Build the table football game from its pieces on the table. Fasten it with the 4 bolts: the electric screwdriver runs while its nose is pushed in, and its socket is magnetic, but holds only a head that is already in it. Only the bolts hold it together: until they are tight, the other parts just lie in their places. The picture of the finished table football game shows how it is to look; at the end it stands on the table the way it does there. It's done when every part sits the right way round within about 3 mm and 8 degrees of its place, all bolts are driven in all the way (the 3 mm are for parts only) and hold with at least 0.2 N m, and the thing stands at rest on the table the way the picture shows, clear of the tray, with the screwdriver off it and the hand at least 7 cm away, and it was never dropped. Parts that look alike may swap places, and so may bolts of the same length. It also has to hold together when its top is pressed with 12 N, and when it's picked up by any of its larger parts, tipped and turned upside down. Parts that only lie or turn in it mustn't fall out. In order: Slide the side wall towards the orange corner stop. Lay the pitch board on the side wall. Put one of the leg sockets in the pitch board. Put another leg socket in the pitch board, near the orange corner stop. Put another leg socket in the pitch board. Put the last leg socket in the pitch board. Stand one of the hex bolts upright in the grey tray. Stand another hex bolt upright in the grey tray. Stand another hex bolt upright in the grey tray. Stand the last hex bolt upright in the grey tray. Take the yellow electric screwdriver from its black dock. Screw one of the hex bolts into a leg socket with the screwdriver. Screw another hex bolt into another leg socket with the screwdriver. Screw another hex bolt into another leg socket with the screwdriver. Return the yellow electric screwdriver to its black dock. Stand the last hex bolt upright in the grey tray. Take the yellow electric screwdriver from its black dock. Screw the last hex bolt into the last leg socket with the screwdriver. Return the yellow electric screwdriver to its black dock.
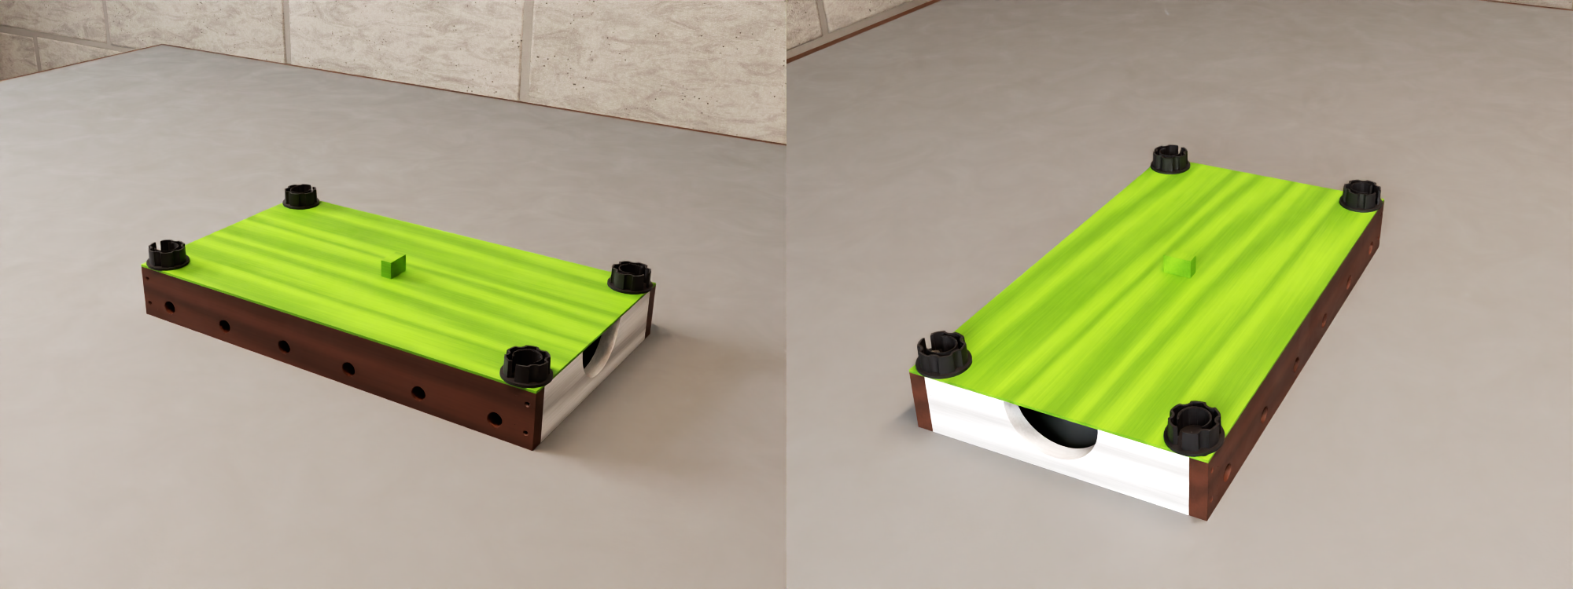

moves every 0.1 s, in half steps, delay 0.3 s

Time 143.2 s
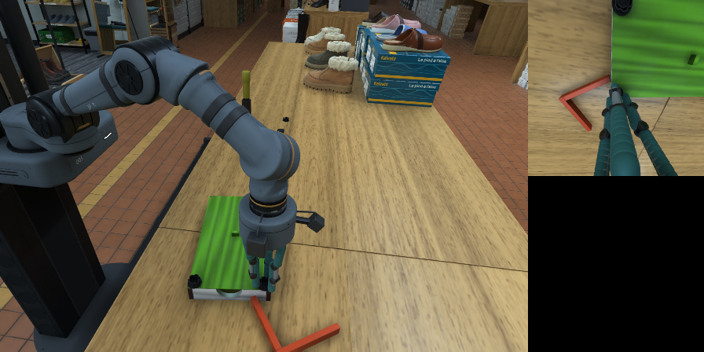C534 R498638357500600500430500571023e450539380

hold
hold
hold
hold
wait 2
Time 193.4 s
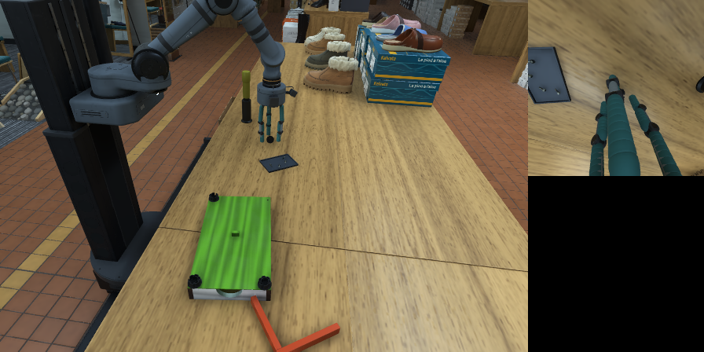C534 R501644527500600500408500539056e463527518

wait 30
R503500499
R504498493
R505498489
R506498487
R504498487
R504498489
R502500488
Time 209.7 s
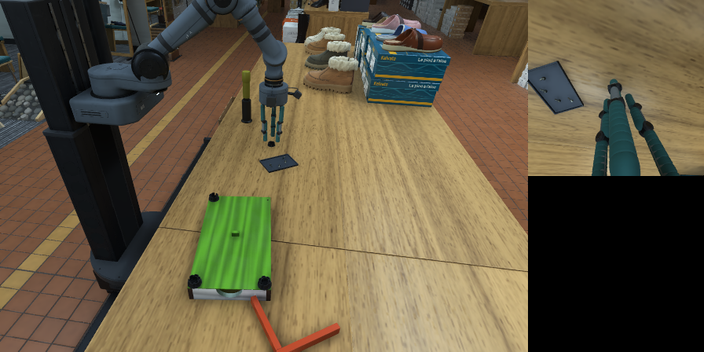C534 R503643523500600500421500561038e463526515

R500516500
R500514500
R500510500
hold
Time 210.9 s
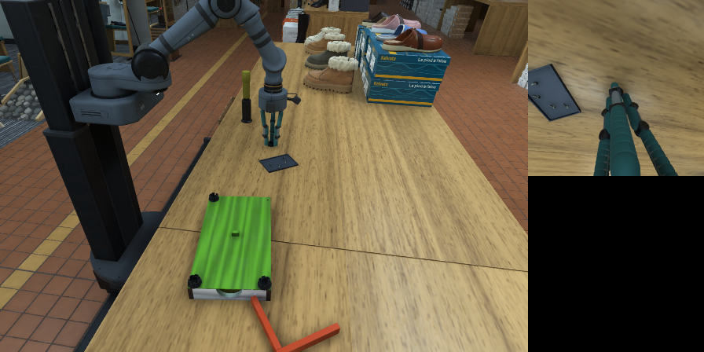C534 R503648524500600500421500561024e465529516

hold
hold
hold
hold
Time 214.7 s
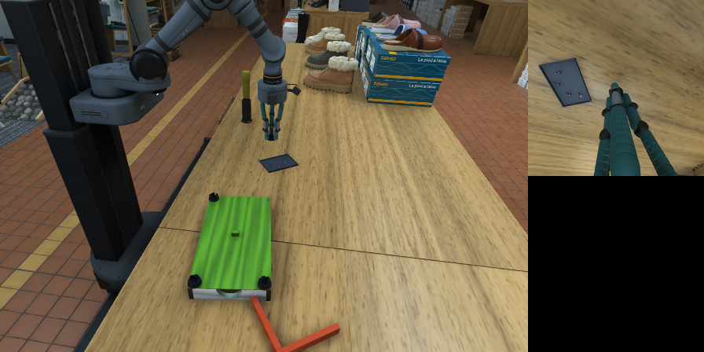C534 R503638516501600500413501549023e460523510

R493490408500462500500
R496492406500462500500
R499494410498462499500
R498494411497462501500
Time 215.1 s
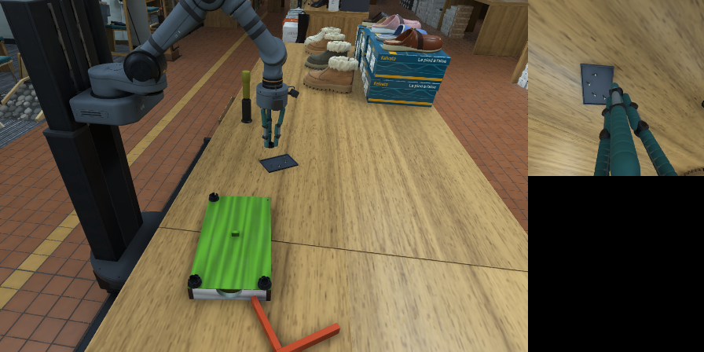C534 R501635497500600500403500523023e458521497

R500490412498462499500
R499488410500462500500
R495488408500462500500
R495490410500462500500
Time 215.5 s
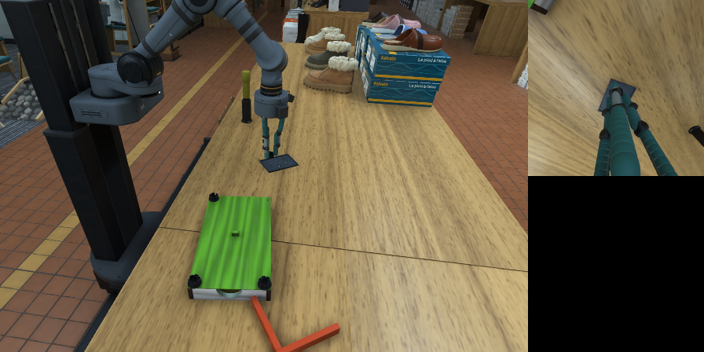C534 R501634478500600499400500495023e455522485

R495488415500462500500
R496492413498462499500
R496496411498462499500
R498500411500464500500
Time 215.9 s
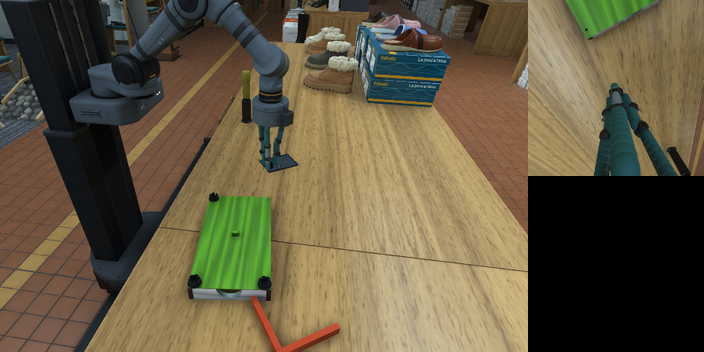C534 R500631458501600500406501467023e453524473

R498504418500466500500
R498514434498472499500
R499524456498480499500
R499526477498488499500
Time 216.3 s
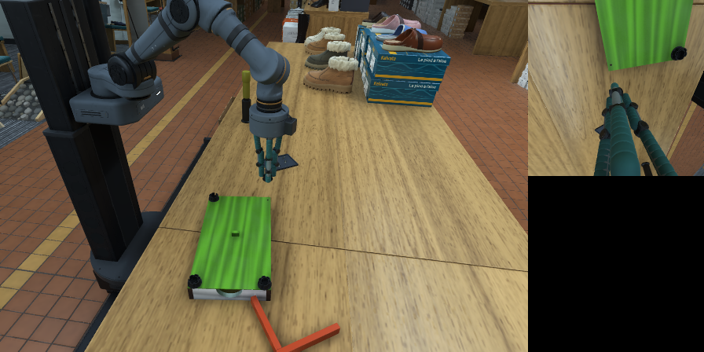C534 R499630439501600500418501442023e452529462

R499524489
R499514497
R500506500
hold
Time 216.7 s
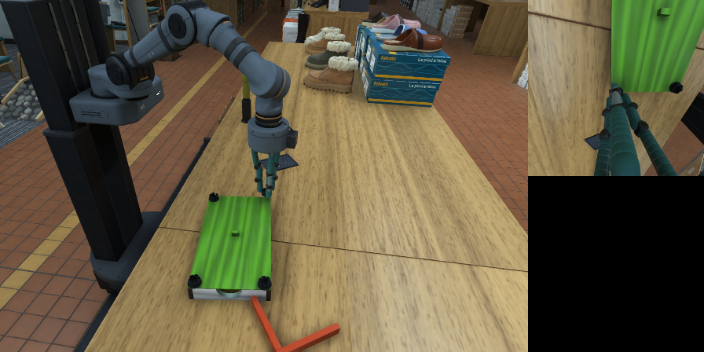C534 R499634429501600500429500430023e452535456

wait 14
R500502500
R498506499499500502500
R498510499
R498508499
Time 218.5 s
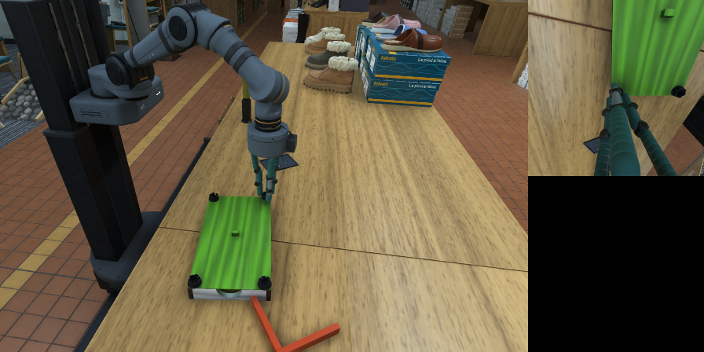C534 R499636428501600499429500430023e452536455

R500506500
R500504500
R501504503
hold
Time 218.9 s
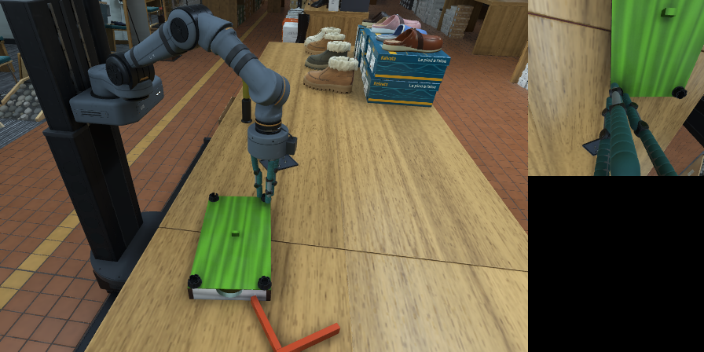C534 R498638428500600499429499430023e453537455

hold
hold
hold
hold
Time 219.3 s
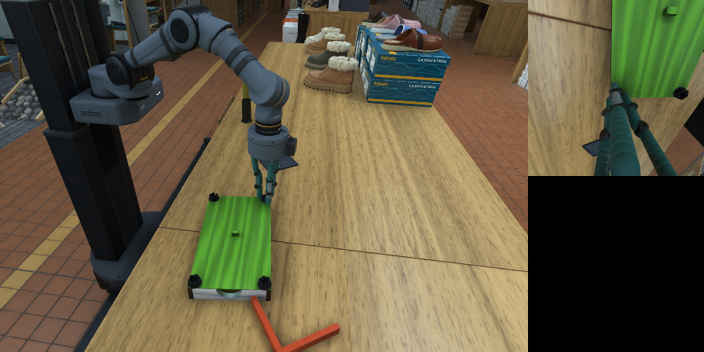C534 R498638428500600499429499430023e453537455

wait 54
R500500500500500500515
R500500500500500500512
hold
hold
hold
R500492500
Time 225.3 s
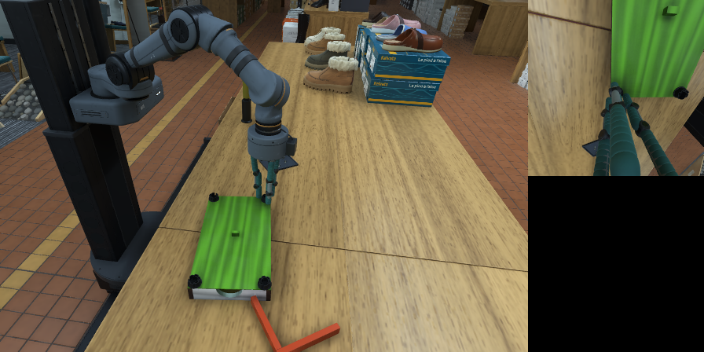C534 R498638428500600499429499430031e453537455

R501482504500498500507
R506468521500494500500
R512462542500488500500
R519472567500480500500
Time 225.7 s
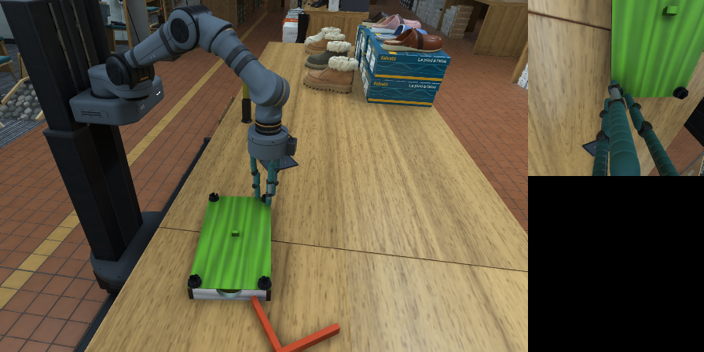C534 R498638428500600499429499430035e453537455

R524488583500474500500
R528500592502472501500e515492547
R526506592501472503500
R521512593501472503500
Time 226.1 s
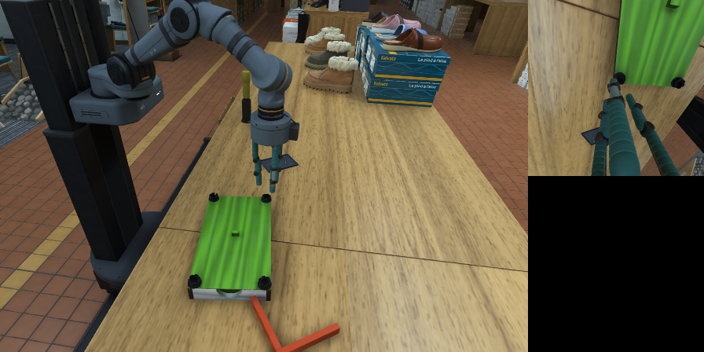C534 R501631437501600499435500424042e453532461

R523514595500474500500
R525516596501474498500
R523518593502472501500
R526524592502472501500
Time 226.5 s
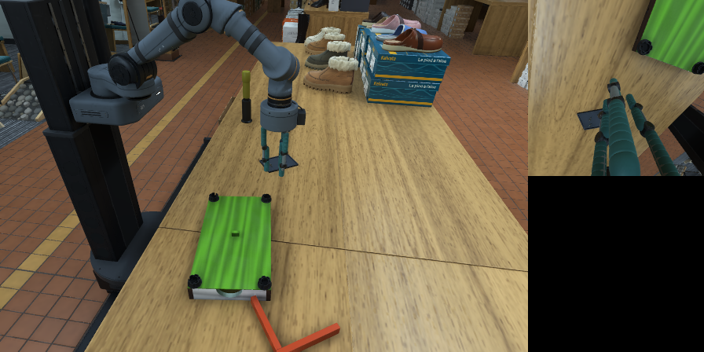C534 R506632456500600499453499412042e457530472

R530528597502474501500
R526528586500476500500
R519524567501480498500
R509522538503488499500
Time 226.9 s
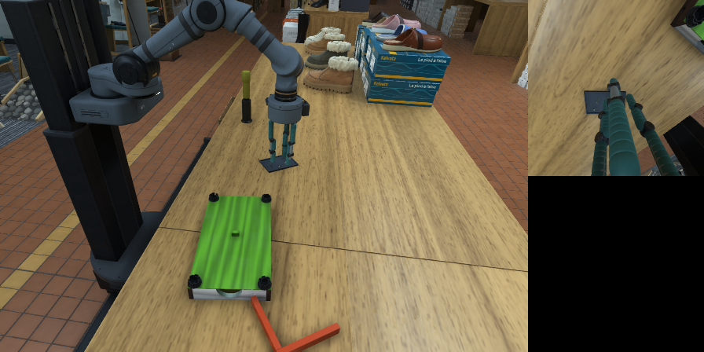C534 R511636477500600500472500404042e462532484

R503520516
R501514503500498500500
R502506501
hold
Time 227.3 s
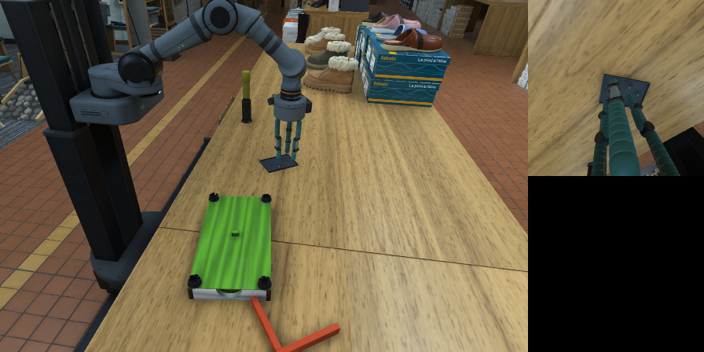C534 R515642492500600500486500401042e466536492

hold
hold
hold
hold
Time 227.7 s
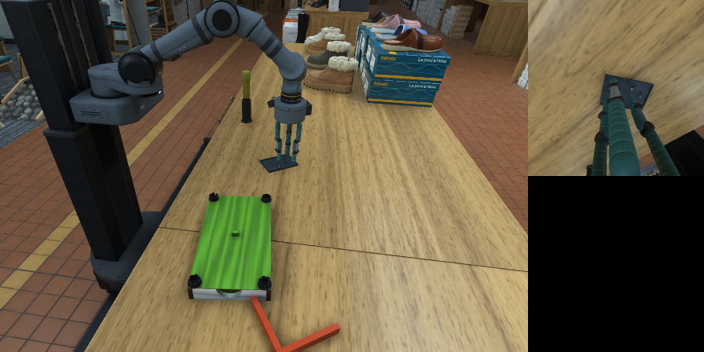C534 R516644492500600500487500401042e467537493

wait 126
R500500500500500500474
R500502500
R498504499
R498506499500498500500
R497508501
R497508501500498500500
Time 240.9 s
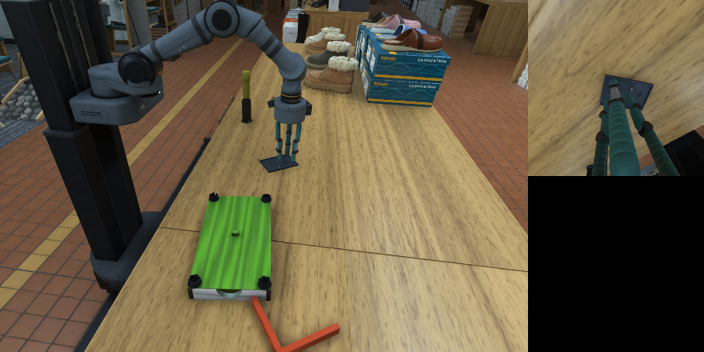C534 R516644492500600500487500401032e467537493

R500508500500498500500
R501508498
R501508498
R500506500
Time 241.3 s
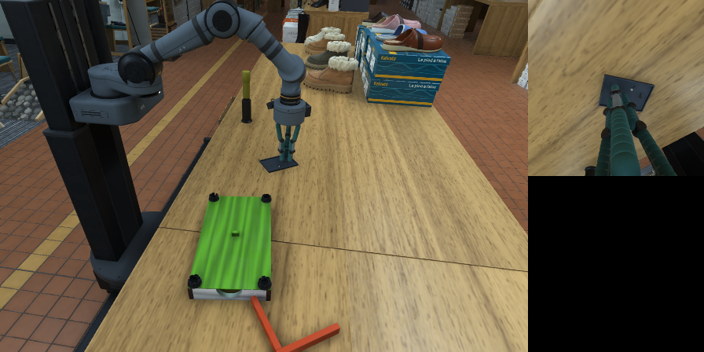C534 R515645492500600500488500401016e467537493

R500506500
R500506500
R500504500
R500504500
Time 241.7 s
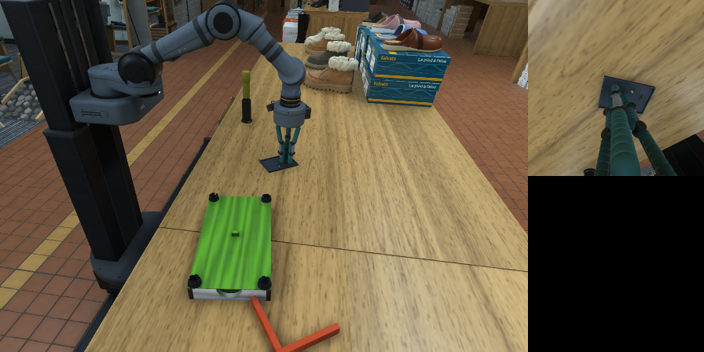C534 R515647492500600500488500401016e468538493

hold
R500502500
R500502500
R500504500
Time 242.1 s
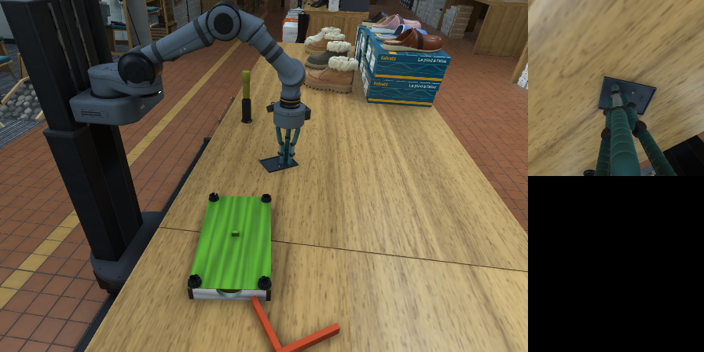C534 R515648492500600500488500401016e468539493

hold
R500500500
hold
hold
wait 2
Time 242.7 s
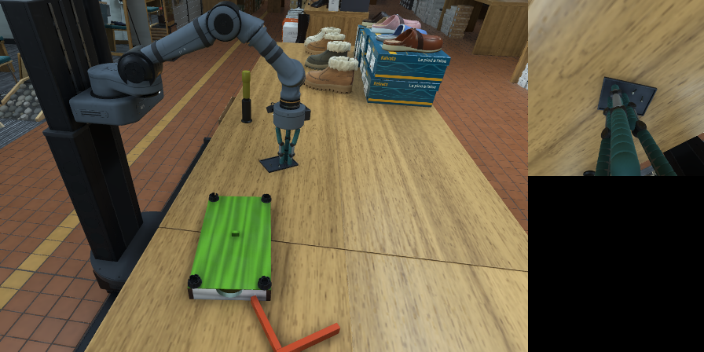C534 R515648492500600500488500401016e468539493

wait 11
R498500499500500500491
hold
hold
hold
hold
hold
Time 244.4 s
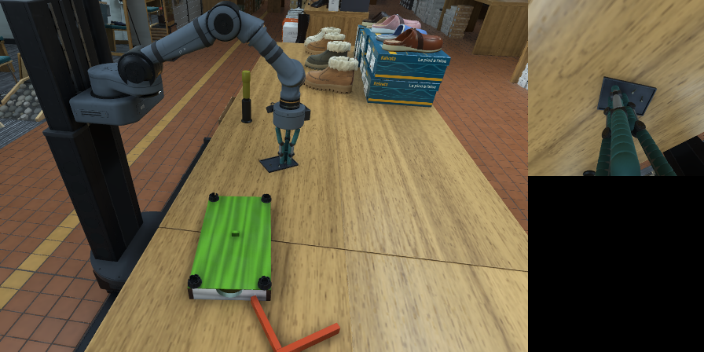C534 R515648492500600500488500401008e468539493

hold
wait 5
R500496500
R500484500
R497478503500494500500
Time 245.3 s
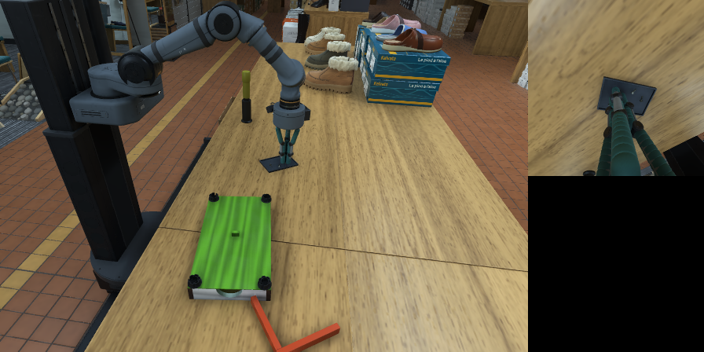C534 R515648492500600500488500401006e468539493

R488482511500484500500
R481492519500474500500
R478496524500466500500
R475498528500462500500
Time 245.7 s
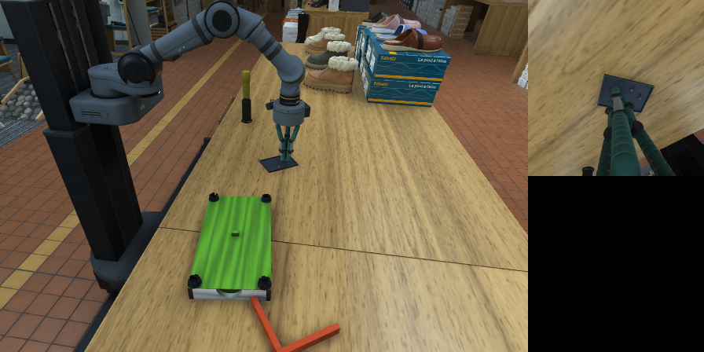C534 R515645492500600500492500400006e467537493

R475498528500462500500
R473500525501464503500
R473500525501464503500
R478504523500468500500
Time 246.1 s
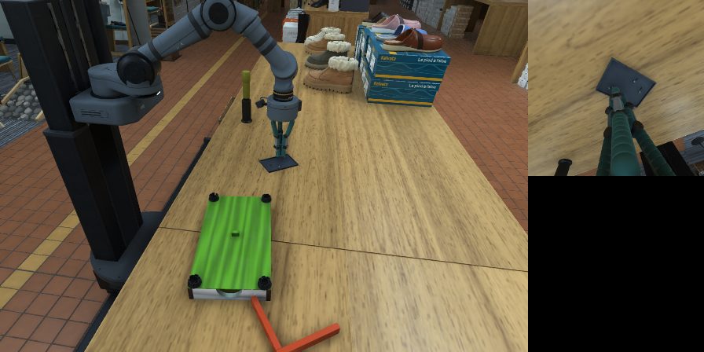C534 R510644498501600500517500401006e464533495

R483514515500478500500
R491520510502488501500
R496522505501494503500
R497516501
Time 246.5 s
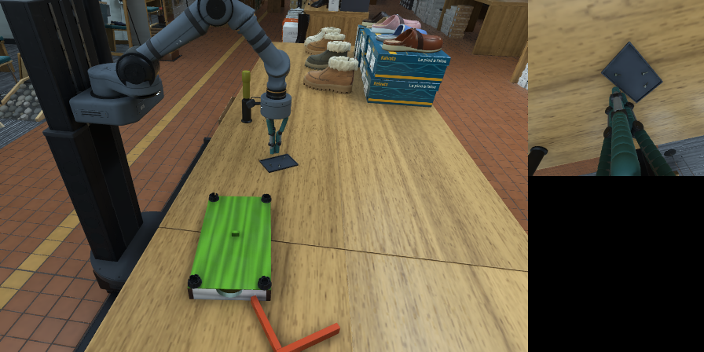C534 R504645503500600500541500409006e462531498

R500508500500500500500
hold
hold
hold
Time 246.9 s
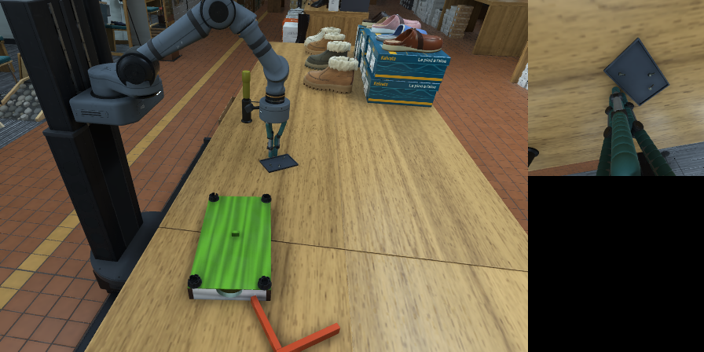C534 R503649503499600500545501410006e463533499

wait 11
R500500500500500500510
hold
hold
hold
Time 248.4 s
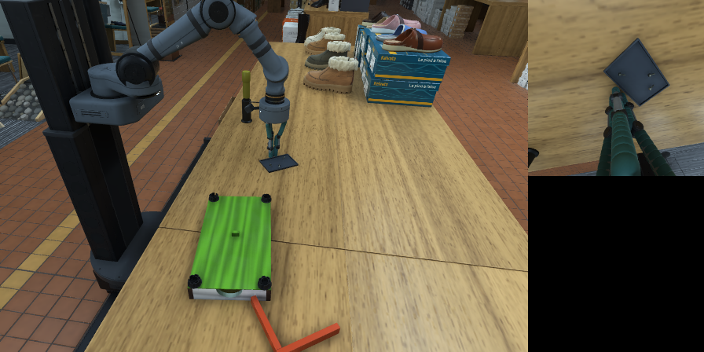C534 R504649503499600501544501410006e463533499

R500500500498500499500
R497498501493500496500
R499496504487500494500
R499494504483500493500
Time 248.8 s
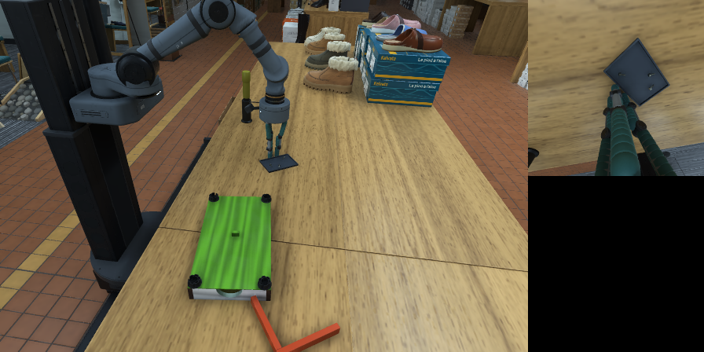C534 R504649503500600500544501410016e463533499

R499496504483500493500
R502498501483500493500
R503498497485500493500
R501498496487500494500
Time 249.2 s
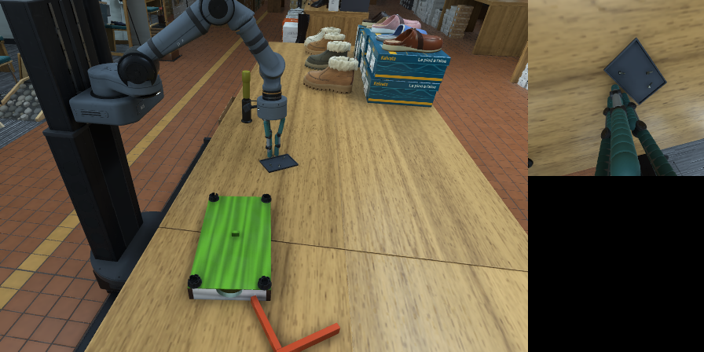C534 R503648504504599491544490411016e462531503

R501498496487500494500
R503500497491500495500
R502500494
R502500492
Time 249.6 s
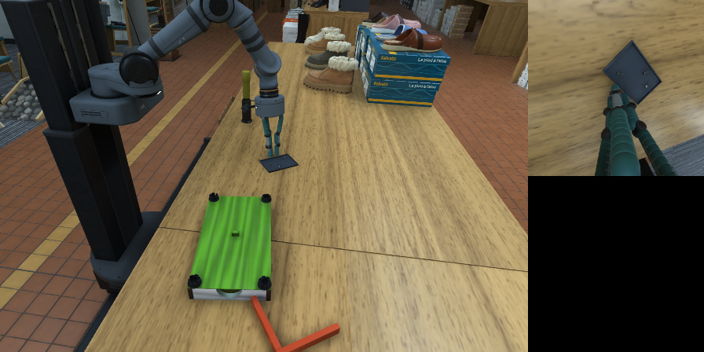C534 R504648503509598481543479412016e461530507

R503500490
R502502492
R504502493
R504500495506500502500
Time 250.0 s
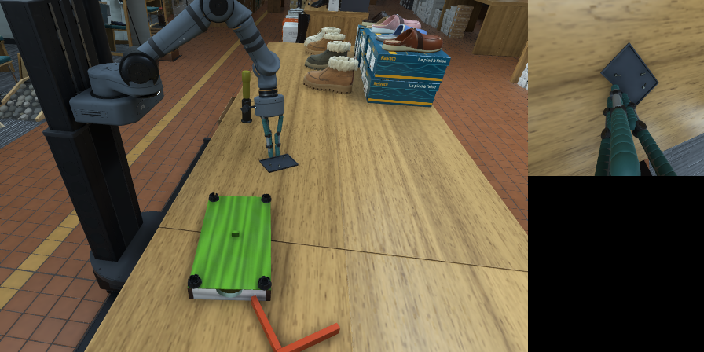C534 R504648502510597478543476413016e460530509

R504500495509500505500
R504498493511500505500
R504498493513500506500
R505498491513500506500
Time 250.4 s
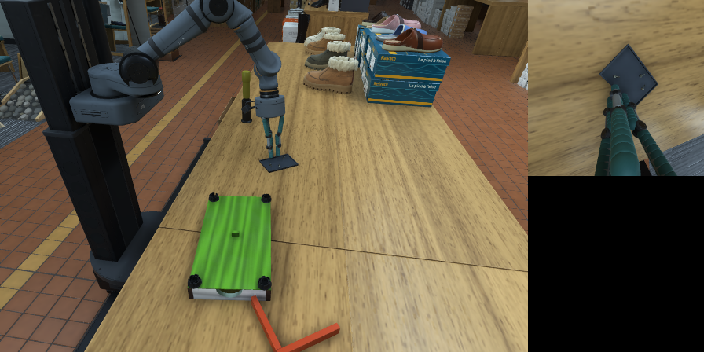C534 R504648501509598481543479412016e461531507

R505500491513500506500
R505500491513500506500
R505500491511500505500
R505502491510500503500
